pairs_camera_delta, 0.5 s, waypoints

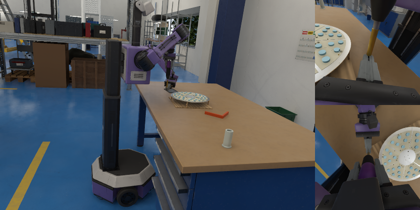R 93 -311 1928, -5 89 45, 98 13 -14, 35. L 80 -138 1988, -32 53 -78, -95 -16 27, 1. Base. Camera 523, 8 -95 -29

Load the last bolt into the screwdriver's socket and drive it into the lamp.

R: position x=-1 y=+0 z=-2 rotation rx=-2.6 ry=+25.1 rz=+7.1 grip=-35 | L: position x=+0 y=-1 z=+0 rotation rx=-0.2 ry=+0.1 rz=+0.1 grip=-1 | base forward=+0 left=+0 turn_left=+0.0
